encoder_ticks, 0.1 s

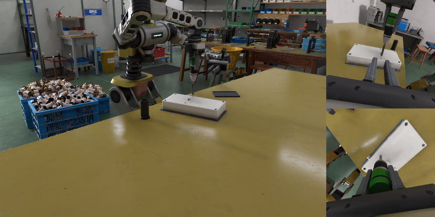R joints 125 31 -116 108 -64 75 7, 401 -104 215, 1 1 -100, 87 -50 0, 36. L joints 38 51 -49 101 -43 53 -80, 420 78 158, 0 -98 -17, -100 0 0, 18. Torso joints 349. Base. Camera 976 -1280 490, -51 78 -36, 84 54 0
3469,2395,724,3277,1325,2899,2129,36,2482,2632,1488,3195,1554,2657,1137,18,349,0,0,2048

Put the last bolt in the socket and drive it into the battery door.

3466,2394,723,3279,1322,2896,2132,27,2481,2632,1488,3195,1554,2657,1136,18,349,0,0,2048
